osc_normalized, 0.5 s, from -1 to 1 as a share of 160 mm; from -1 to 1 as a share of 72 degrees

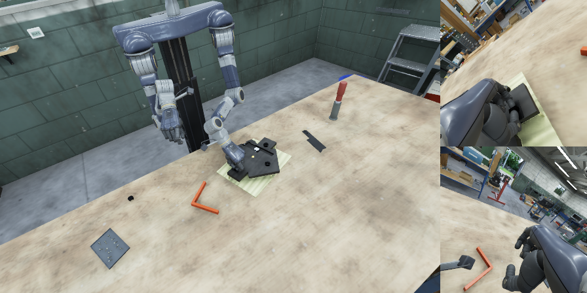R 443 -230 277, 32 0 -95, 86 -42 29, 20, tips 17 22 106, 17 71 108, 6 43 74, -10 40 66, -22 39 59. L 527 -43 53, 6 2 -100, -95 -30 -6, 0, tips 18 -36 106, 19 -55 108, 7 -45 64, -10 -42 57, -22 -41 52. Base. Camera 1101 -364 829, -67 30 -68, 51 85 -12

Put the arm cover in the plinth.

[-0.002, 0.001, 0.001, 0.000, 0.000, 0.000, 0.58, 0.000, 0.000, 0.000, 0.000, 0.000, 0.000, 0.000, 0.000, 0.000, 0.000, 0.000, 0.000, 0.000, 0.000, 0.000, 0.028, 0.007, -0.004, 0.000, 0.000, 0.000, 1.00, 0.000, 0.000, 0.000, 0.000, 0.000, 0.000, 0.000, 0.000, 0.000, 0.000, 0.000, 0.000, 0.000, 0.000, 0.000, 0.000, 0.000, 0.000]
